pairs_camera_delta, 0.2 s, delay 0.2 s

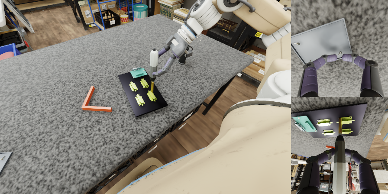R 34 -108 482, -62 60 51, 25 76 -60, 20, tips 0 -18 145, 0 19 146. L -555 287 362, -1 61 79, -20 78 -60, 10, tips 0 14 129, 0 -13 130. Base. Head -37 52. Camera 476, 0 -61 -79

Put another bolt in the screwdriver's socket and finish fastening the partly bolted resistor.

R: position x=-3 y=-12 z=-14 rotation rx=+0.1 ry=-0.1 rz=-0.1 grip=-15 thumb thumb_x=+0 thumb_y=+33 thumb_z=-19 index index_x=+0 index_y=-46 index_z=-30 | L: position x=+0 y=+4 z=+5 rotation rx=-0.1 ry=-1.2 rz=-1.7 grip=+1 thumb thumb_x=+0 thumb_y=+0 thumb_z=+0 index index_x=+0 index_y=+1 index_z=+0 | base forward=+0 left=+0 turn_left=+0.0
